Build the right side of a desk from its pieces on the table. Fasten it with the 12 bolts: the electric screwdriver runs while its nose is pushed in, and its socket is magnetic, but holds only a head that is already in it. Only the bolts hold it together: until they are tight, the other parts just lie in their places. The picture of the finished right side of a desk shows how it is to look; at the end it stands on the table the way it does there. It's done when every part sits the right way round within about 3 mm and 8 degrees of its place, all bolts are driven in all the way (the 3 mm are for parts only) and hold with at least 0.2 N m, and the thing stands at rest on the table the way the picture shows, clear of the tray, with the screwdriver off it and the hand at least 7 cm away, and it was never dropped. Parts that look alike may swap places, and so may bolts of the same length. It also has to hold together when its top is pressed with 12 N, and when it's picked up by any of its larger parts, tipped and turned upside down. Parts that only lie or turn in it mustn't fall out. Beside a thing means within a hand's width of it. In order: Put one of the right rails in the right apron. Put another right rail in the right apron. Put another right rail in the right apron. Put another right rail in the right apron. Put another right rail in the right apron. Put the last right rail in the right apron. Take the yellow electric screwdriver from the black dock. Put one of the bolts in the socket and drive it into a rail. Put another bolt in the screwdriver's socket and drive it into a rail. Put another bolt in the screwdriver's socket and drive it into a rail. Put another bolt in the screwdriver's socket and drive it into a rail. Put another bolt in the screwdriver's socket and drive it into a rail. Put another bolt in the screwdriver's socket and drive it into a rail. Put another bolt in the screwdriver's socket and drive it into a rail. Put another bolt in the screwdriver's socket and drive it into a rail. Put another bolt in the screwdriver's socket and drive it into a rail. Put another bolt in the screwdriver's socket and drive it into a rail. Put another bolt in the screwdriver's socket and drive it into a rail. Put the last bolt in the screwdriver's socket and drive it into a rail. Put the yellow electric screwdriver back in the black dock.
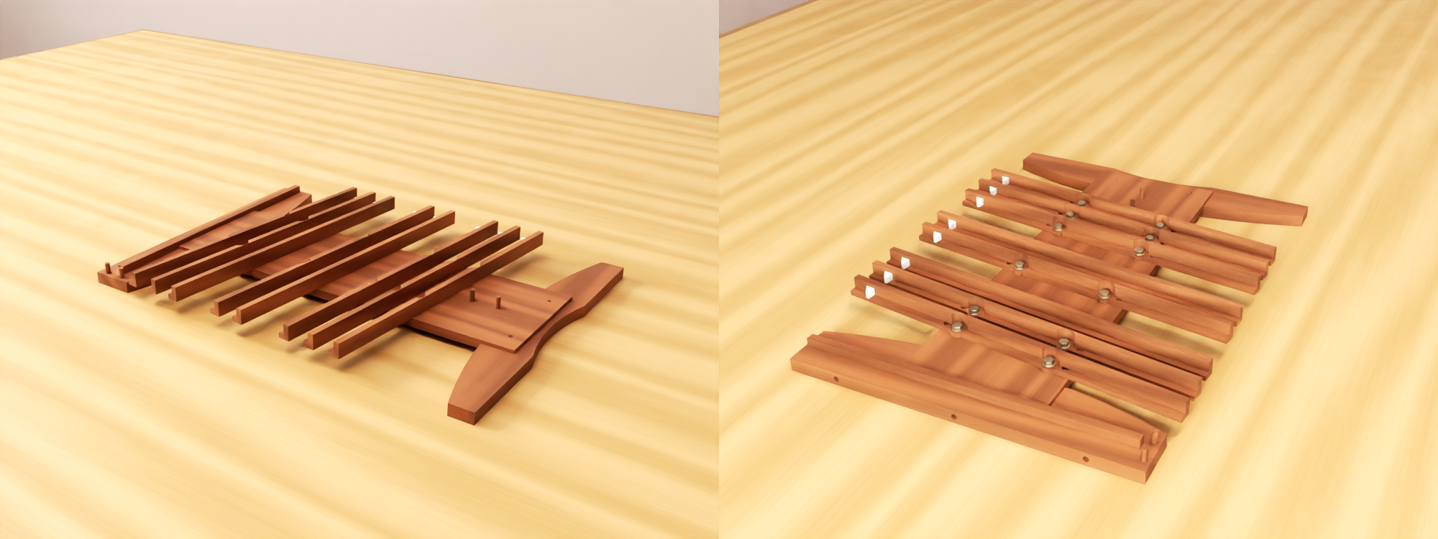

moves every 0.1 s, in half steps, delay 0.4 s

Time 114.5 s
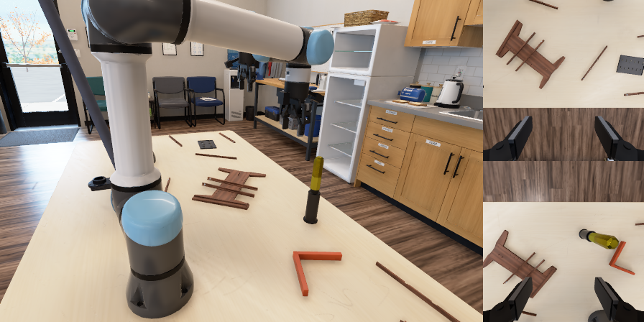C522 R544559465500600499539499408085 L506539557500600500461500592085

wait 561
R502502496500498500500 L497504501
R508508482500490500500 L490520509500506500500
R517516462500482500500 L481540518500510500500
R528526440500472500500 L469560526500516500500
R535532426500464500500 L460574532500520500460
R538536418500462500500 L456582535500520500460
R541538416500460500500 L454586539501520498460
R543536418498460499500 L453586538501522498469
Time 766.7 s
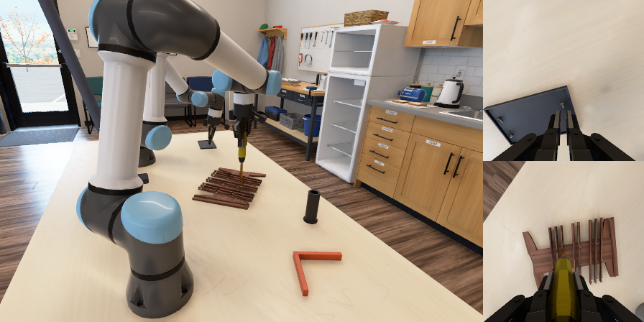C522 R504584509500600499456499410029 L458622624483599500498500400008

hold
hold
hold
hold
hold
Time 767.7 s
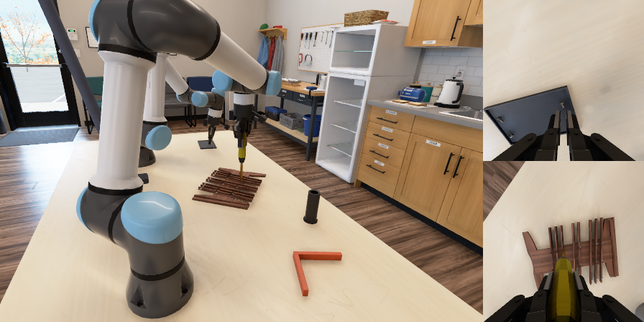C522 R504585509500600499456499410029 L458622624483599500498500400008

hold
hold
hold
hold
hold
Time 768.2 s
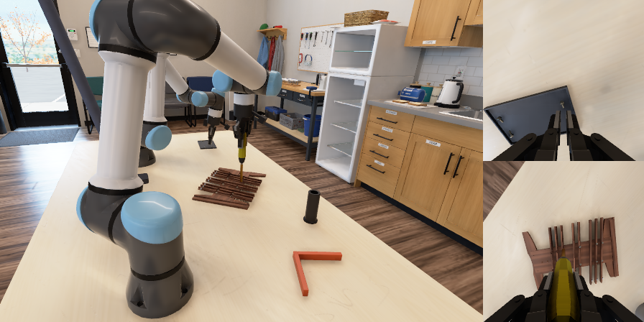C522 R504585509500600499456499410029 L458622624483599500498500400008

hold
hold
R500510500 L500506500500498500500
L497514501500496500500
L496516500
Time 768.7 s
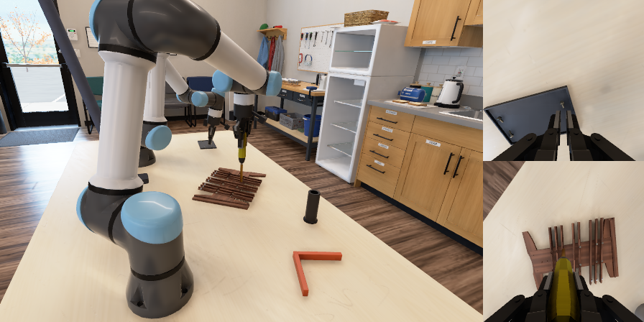C522 R504585509500600499456499410029 L458622624483599500498500400008

L496512498
L500508500
L502506501
L502506501
hold
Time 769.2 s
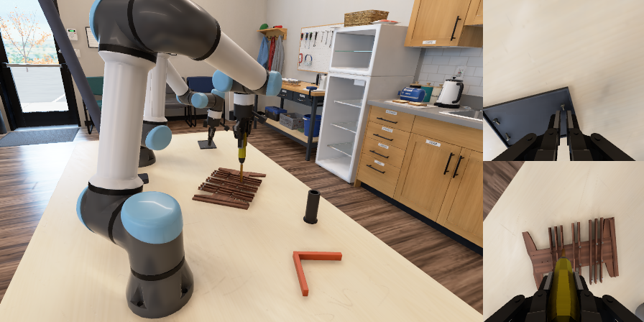C522 R504585509500600499456499410029 L457624625483598500500500400008

L500506500
hold
hold
hold
hold
hold
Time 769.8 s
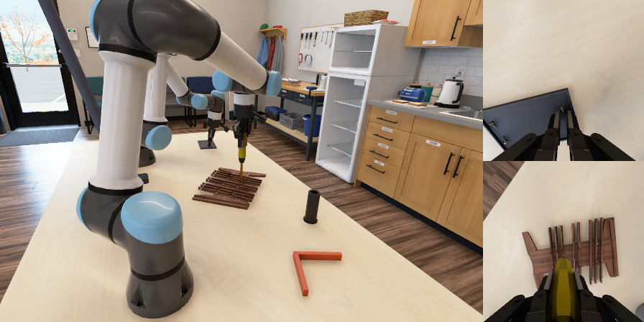C522 R504585509500600499456499410029 L457625624483599500500500400008

hold
hold
hold
hold
L502504501
L502502501
L502500501
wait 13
L500500500
hold
hold
hold
hold
hold
hold
hold
hold
hold
hold
L500502500500500500492
hold
hold
hold
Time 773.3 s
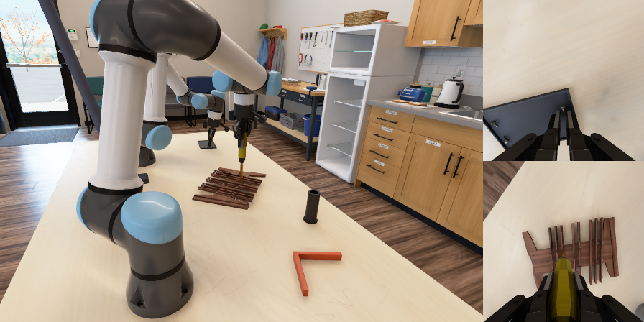C522 R504585509500600499456499410029 L457625625483599500500500400008

hold
hold
hold
hold
hold
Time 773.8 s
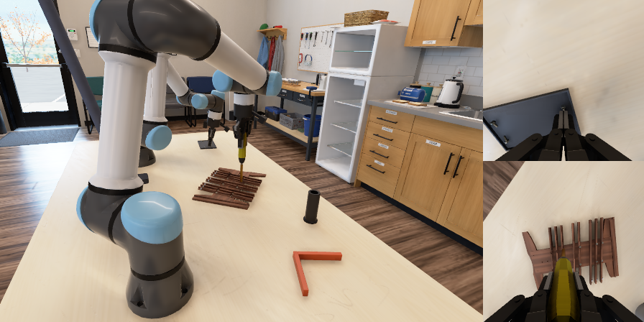C522 R504585509500600499456499410029 L457625625483599500500500400000

hold
hold
hold
hold
L500494500
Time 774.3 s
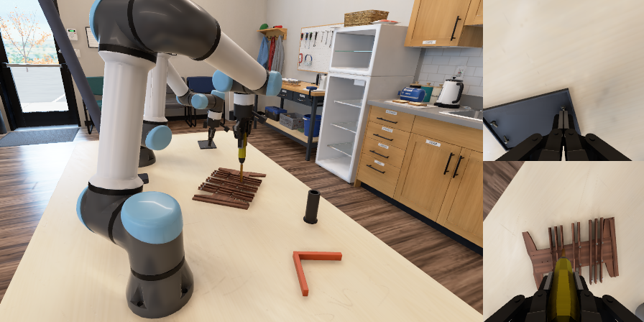C522 R504585509500600499456499410029 L457625625483599500500500400000

L502482501
L504478502
L504484500
L500506500
hold
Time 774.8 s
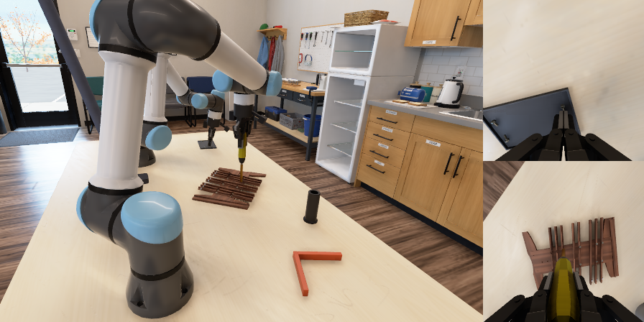C522 R504585509500600499456499410029 L457624625483599500500500400000

hold
hold
hold
hold
L500496500
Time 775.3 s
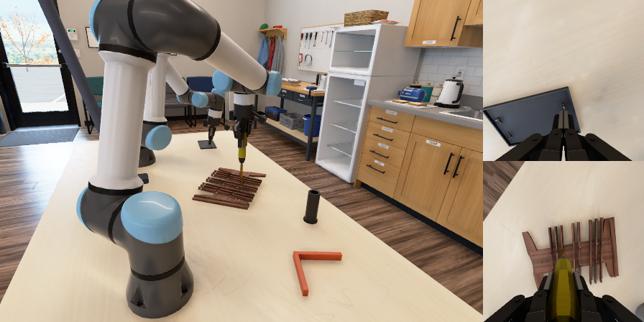C522 R504585509500600499456499410029 L458623625483599500500500400000

L500490500500500500514
L500488500500500500509
hold
hold
hold
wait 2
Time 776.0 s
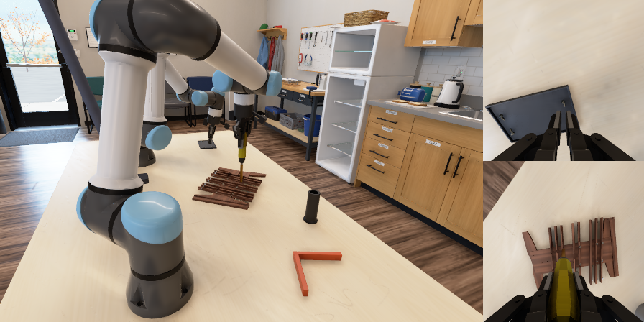C522 R504585509500600499456499410029 L458621625483599500500500400008

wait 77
L500502500
L499512497500498500500
L497520497500496500500
L496518498
L498514499
L500508500
L500506500
L500506500
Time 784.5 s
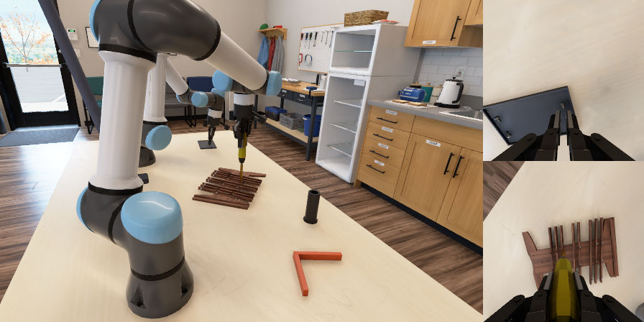C522 R504585509500600499456499410029 L457623624483599500501500400008

L500506500
hold
hold
hold
hold
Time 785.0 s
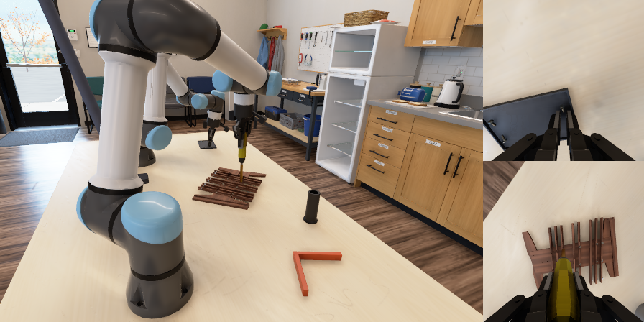C522 R504585509500600499456499410029 L457625624483599500502500400008

hold
hold
hold
hold
hold
hold
hold
L500504500
L500502500
hold
hold
hold
hold
hold
hold
hold
hold
hold
hold
hold
L500502500
hold
L500500500
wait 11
L500502500500500500492
hold
hold
hold
hold
hold
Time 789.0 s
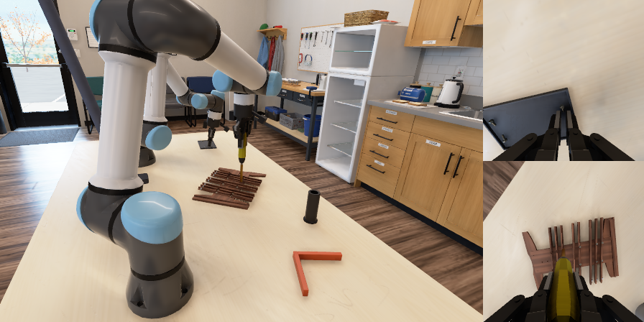C522 R504585509500600499456499410029 L457625624483599500502500400007

hold
hold
hold
hold
hold
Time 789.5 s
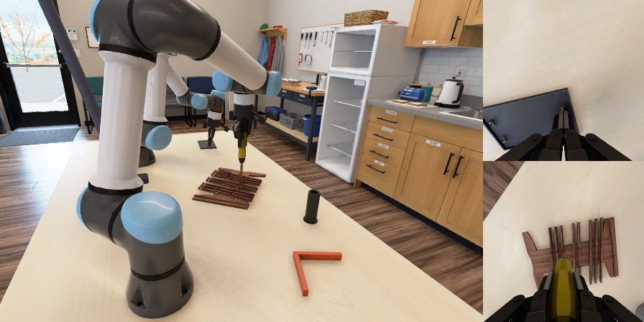C522 R504585509500600499456499410029 L457625624483599500502500400000

hold
L500496500
L503486499
L504480500
L503482499
L502488501
hold
L500500500500500500514
L498502499500500500509
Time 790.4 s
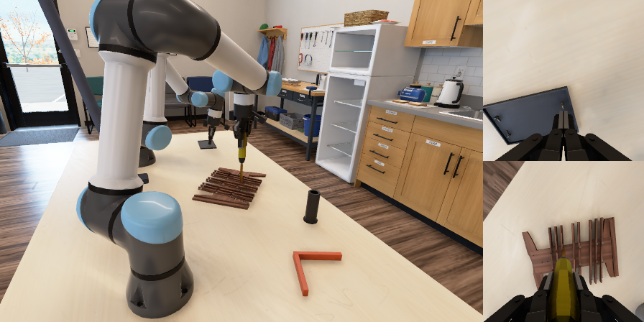C522 R504585509500600499456499410029 L457622624483599500502500400000

hold
L500500500
hold
hold
hold
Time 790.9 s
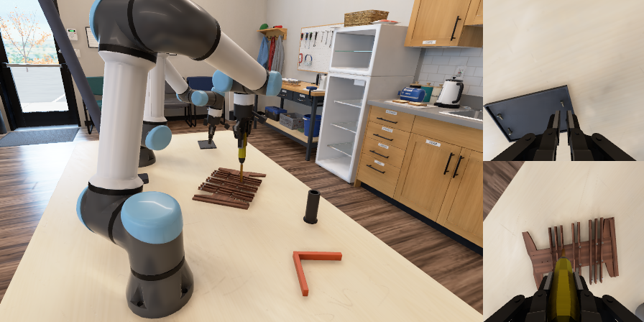C522 R504585509500600499456499410029 L458621624483599500502500400007

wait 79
L500504500
L498512499
L496518498
L497516501
L497512501
L499508502
L500506500
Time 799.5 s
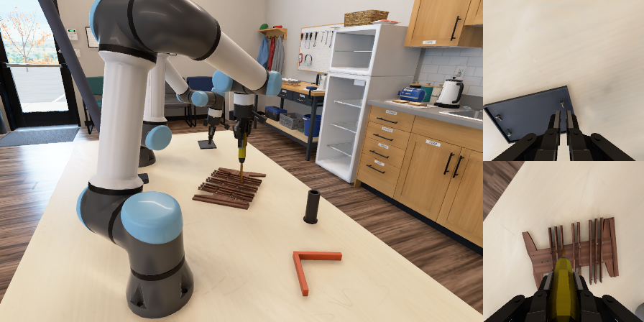C522 R504585509500600499456499410029 L457622624483599500502500400008

L500506500
L502506501
hold
hold
hold
